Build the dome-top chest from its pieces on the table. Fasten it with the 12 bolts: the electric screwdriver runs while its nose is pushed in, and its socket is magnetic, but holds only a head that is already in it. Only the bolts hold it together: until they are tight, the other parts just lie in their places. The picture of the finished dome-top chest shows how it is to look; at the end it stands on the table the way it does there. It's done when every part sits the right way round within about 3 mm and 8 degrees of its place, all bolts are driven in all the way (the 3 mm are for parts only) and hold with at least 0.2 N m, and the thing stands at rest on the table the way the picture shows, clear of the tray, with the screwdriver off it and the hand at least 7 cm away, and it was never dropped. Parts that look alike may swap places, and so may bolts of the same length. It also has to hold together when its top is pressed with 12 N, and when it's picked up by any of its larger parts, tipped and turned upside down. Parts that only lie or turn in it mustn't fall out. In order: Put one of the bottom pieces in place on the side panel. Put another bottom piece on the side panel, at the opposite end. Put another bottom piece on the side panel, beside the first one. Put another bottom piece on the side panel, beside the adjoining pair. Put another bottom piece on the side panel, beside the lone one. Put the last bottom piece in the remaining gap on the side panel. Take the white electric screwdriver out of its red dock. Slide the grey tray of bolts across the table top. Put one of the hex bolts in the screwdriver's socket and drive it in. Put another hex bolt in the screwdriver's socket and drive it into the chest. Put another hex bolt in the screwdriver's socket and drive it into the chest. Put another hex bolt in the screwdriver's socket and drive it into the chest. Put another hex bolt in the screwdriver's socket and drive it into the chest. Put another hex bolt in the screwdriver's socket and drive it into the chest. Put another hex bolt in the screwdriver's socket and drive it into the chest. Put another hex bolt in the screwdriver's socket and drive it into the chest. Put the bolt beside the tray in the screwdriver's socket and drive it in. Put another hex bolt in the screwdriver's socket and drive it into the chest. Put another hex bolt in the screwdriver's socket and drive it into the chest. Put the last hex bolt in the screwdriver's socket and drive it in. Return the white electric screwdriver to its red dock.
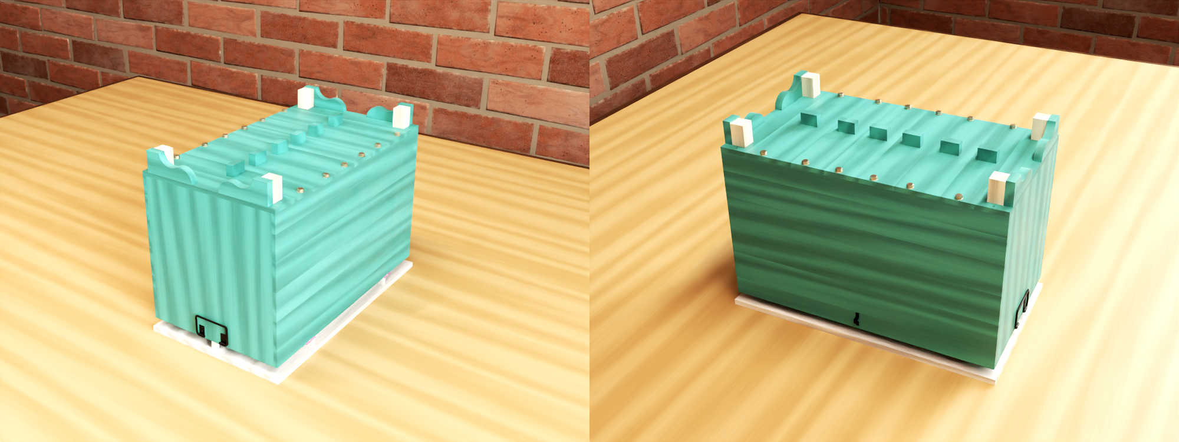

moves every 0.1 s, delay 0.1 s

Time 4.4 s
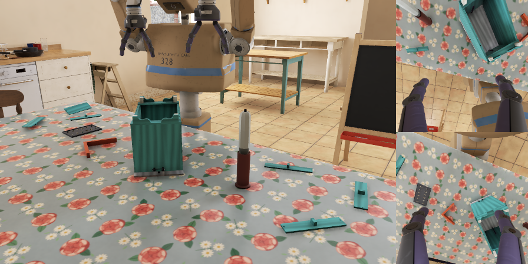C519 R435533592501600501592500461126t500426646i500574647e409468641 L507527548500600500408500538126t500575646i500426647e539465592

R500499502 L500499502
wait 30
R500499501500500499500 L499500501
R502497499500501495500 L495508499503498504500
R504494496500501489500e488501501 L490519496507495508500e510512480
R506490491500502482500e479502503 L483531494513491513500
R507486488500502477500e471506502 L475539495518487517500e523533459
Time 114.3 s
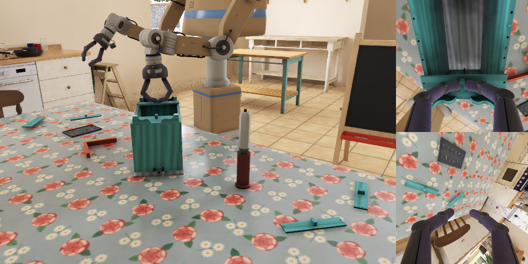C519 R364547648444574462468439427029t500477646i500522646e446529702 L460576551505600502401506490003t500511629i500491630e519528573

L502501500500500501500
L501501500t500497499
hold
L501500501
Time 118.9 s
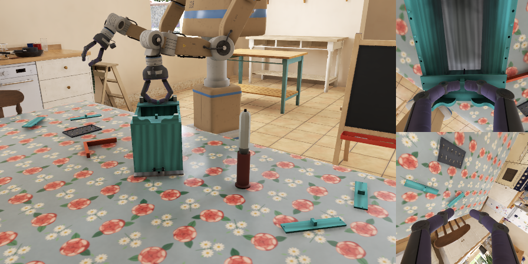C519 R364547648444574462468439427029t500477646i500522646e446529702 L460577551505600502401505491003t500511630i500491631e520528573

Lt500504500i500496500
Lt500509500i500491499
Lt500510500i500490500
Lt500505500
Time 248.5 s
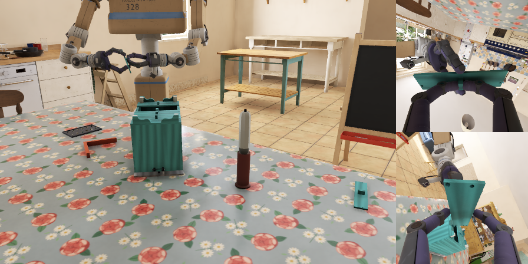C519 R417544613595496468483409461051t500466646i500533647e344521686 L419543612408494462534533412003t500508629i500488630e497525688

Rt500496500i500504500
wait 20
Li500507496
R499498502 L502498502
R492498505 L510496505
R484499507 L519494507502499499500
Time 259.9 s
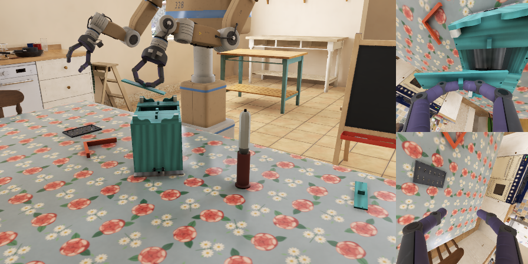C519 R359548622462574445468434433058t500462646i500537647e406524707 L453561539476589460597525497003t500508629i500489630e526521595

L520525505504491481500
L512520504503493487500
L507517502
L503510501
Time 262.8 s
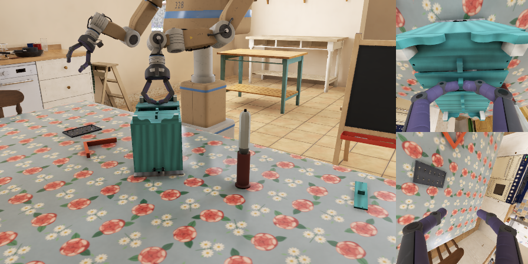C519 R359548622462574445468434433058t500462646i500537647e406524707 L461575540502593464600501509003t500508630i500488630e521516593

Lt500497498
hold
hold
hold
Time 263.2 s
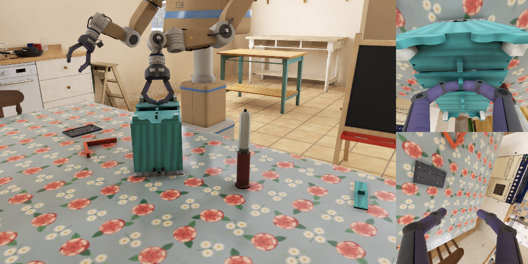C519 R359548622462574445468434433058t500462646i500537647e406524707 L461575540502593464600501509003t500508630i500488630e521516593

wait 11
L502499501
L502500501
hold
L502500501
L502501501
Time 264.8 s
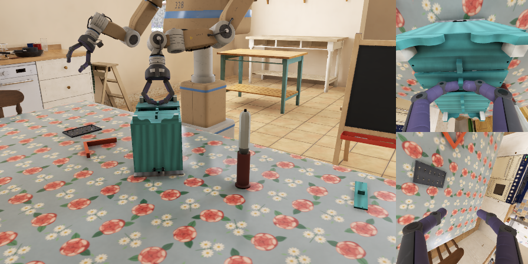C519 R359548622462574445468434433058t500462646i500537647e406524707 L461576541502593464600501509003t500508630i500488630e521517593

hold
L502500500
hold
L501500501
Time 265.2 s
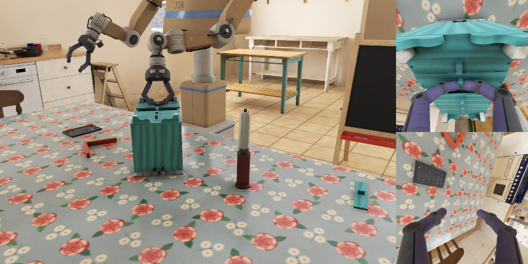C519 R359548622462574445468434433058t500462646i500537647e406524707 L461576540502593464600501509003t500508630i500488630e521517593

L501501501
L501501501
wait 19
Li500504498
L502498500t500499499i500502499
Lt500501500i500499500
Lt500505500i500496500
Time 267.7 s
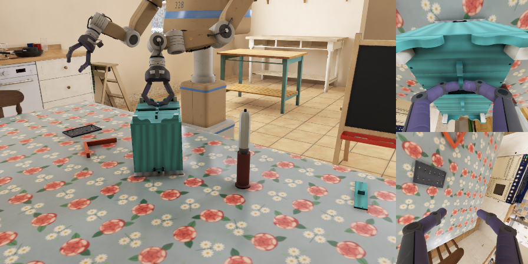C519 R359548622462574445468434433058t500462646i500537647e406524707 L461577541502593464600501509003t500508629i500489630e521516593

Lt500510501i500491500
Lt500511501i500492501
hold
Lt500505501
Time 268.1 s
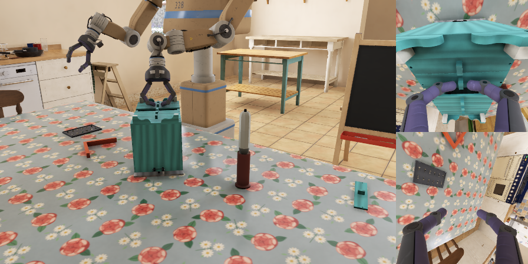C519 R359548622462574445468434433058t500462646i500537647e406524707 L461577540502593464600501509021t500519630i500481630e521516593

hold
L502499501t500502500
hold
hold
hold
hold
hold
Lt500500501
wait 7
Lt500500501
hold
Lt500499500
hold
hold
hold
hold
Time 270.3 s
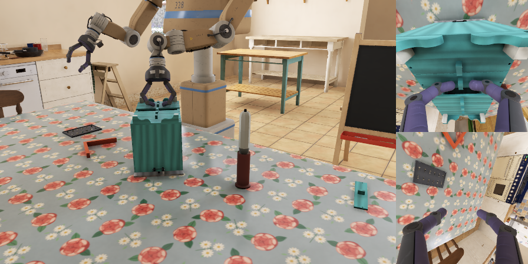C519 R359548622462574445468434433058t500462646i500537647e406524707 L461577541502593464600501509024t500521630i500480630e521517593

hold
hold
hold
hold
hold
hold
hold
Lt500501501
hold
hold
hold
hold
hold
hold
hold
Lt500501500
hold
hold
hold
hold
hold
Lt500501501
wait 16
Lt500500501
hold
hold
hold
hold
hold
hold
Lt500501500
hold
hold
hold
hold
L502495501
L502487501
L500479501499501503500
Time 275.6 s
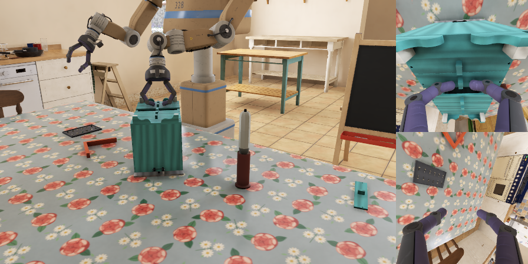C519 R359548622462574445468434433058t500462646i500537647e406524707 L461576541502593464600501509024t500521630i500480631e521517593

L496473500499503508500
L490469499498506515500
L481465499497508521500t500499500
L474463499496509525500
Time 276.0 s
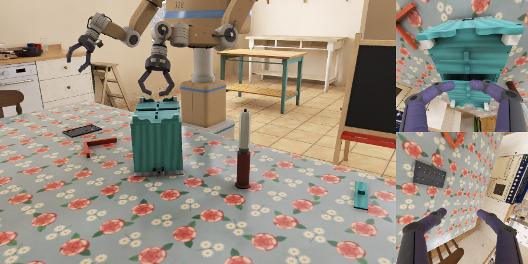C519 R359548622462574445468434433058t500462646i500537647e406524707 L456563540482591462598520501024t500521630i500480631e526521595

L470463498495510526500
L473467496495509524500
L480475496496507518500
L486483497498505513500
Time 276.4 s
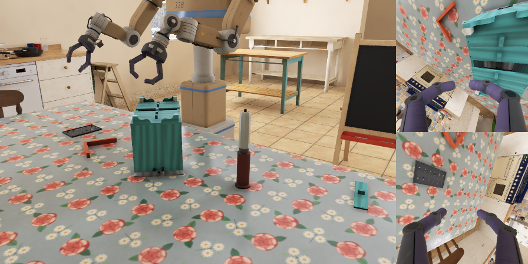C519 R359548622462574445468434433058t500462646i500537647e406524706 L444550539450577461586549488023t500520630i500480631e526524601

L494491499
hold
hold
hold
hold
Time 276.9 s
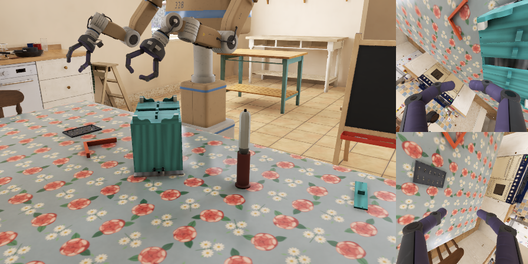C519 R359548622462574445468434433058t500462646i500537647e406524706 L442548538446574461583554486023t500520630i500480631e525524602

hold
B500504500
B500511500
L503498499500500501500 B500519500
L504499498 B500526500
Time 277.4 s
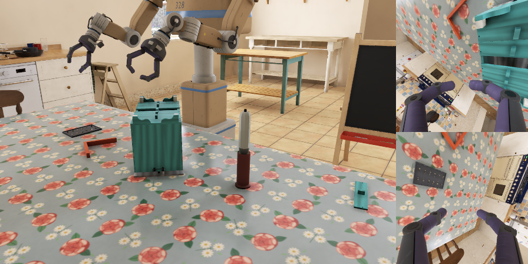C519 R361548620462574445467434433058t500462646i500537647e407524705 L444548537446574461583553486023t500520630i500480631e527524601

B500534500
B500541500
B500546500
B500553500
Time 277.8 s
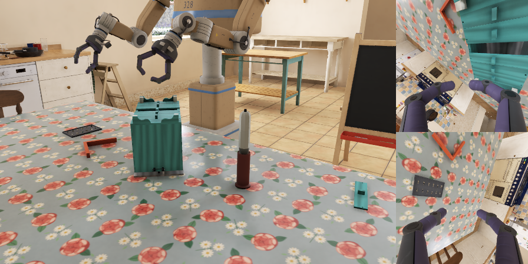C519 R374548609462574445468433433058t500462646i500537647e421524694 L458548526445574461583554486023t500520630i500480631e541524590

B500559501
B500563501
B500567500
B500572500
